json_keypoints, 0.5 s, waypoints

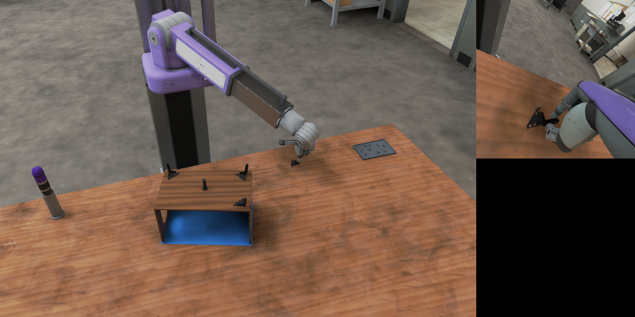R 487 382 30, 0 0 -100, -90 43 1, 0, tips 15 35 120, 16 60 122, 6 36 85, -8 31 77, -18 32 69. Base. Camera 1567 -169 1031, -74 20 -64, 29 96 -3
{"arm": {"points": [488.0, 381.6, 149.9, 496.5, 377.8, 29.9, 478.5, 386.4, 30.0], "thumb": [15.4, 35.5, 120.4], "index": [16.2, 59.5, 121.5], "middle": [6.3, 35.7, 85.0], "ring": [-8.5, 31.2, 76.8], "little": [-17.8, 32.0, 68.9]}, "base": [0.0, 0.0, 0.000]}

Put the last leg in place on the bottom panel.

{"arm": {"points": [487.2, 381.2, 145.0, 495.8, 377.4, 24.9, 477.7, 385.9, 25.1], "thumb": [16.4, 43.2, 118.1], "index": [17.9, 52.0, 119.5], "middle": [6.7, 32.3, 76.0], "ring": [-8.2, 29.0, 68.6], "little": [-15.5, 30.0, 60.0]}, "base": [0.0, -0.1, 0.000]}
